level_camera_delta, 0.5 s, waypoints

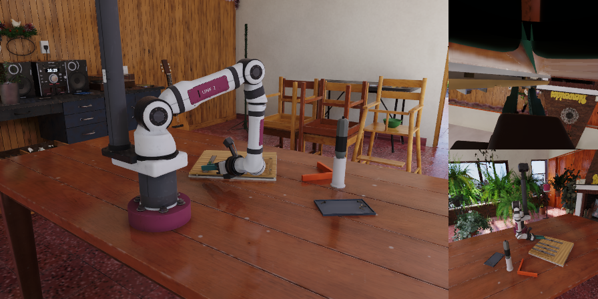R -65 422 1231, -63 28 73, -75 0 -66, 16. Camera 457, 0 28 96, 100 1 0

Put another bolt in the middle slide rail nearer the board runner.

R543478474489494489500
